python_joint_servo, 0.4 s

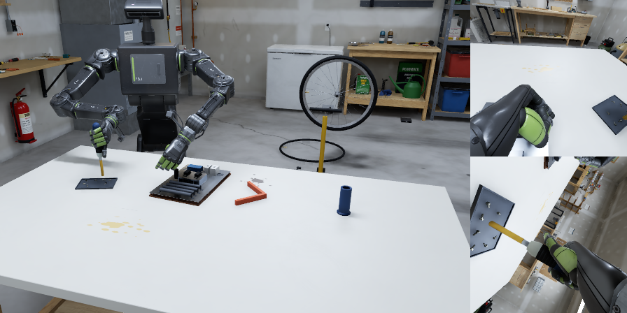R joints 54 31 -79 103 -17 -87 7, 581 -191 927, 54 -80 -27, 81 58 -7, 0, tips 65 97 77, 22 31 74, 5 28 63, -11 28 59, -27 38 70. L joints 75 30 -95 58 119 -31 13, 638 96 857, -17 -61 -77, -98 15 10, 0, tips 21 -44 80, 17 -47 124, 6 -44 74, -10 -40 66, -22 -38 60. Torso joints 423. Base. Camera 2140 318 1476, -93 5 -36, 5 100 0
right.servo_j([0.947, 0.542, -1.377, 1.799, -0.292, -1.512, 0.121])
right.gripper.move(0.000)
right.move_thumb(0.065, 0.097, 0.077)
right.move_index(0.022, 0.031, 0.074)
right.move_middle(0.005, 0.028, 0.063)
right.move_ring(-0.011, 0.028, 0.059)
right.move_little(-0.027, 0.038, 0.070)
left.servo_j([1.301, 0.524, -1.666, 1.010, 2.072, -0.538, 0.232])
left.gripper.move(0.000)
left.move_thumb(0.021, -0.044, 0.080)
left.move_index(0.017, -0.047, 0.124)
left.move_middle(0.006, -0.044, 0.074)
left.move_ring(-0.010, -0.040, 0.066)
left.move_little(-0.022, -0.038, 0.060)
torso.move(0.423)
base.move(0.000, 0.000, 0.000)

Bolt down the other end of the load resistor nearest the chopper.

right.servo_j([0.925, 0.532, -1.389, 1.777, -0.328, -1.503, 0.144])
right.move_thumb(0.064, 0.096, 0.080)
right.move_index(0.021, 0.031, 0.070)
right.move_middle(0.005, 0.031, 0.059)
right.move_ring(-0.011, 0.030, 0.055)
right.move_little(-0.027, 0.039, 0.068)
left.move_thumb(0.022, -0.044, 0.080)
left.move_middle(0.006, -0.043, 0.075)
left.move_ring(-0.010, -0.040, 0.065)
